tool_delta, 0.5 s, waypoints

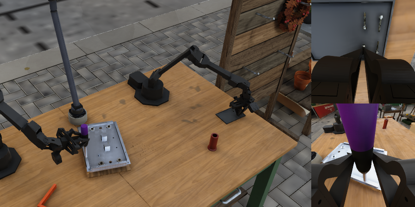R -232 1244 1270, 72 37 58, 63 0 -78, 31. L 569 1419 1701, 0 100 1, 87 0 50, 2. Camera 2194, 4 63 78, 100 -7 0

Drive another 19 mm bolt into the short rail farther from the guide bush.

R498501502500501500490 L502489485502498495498
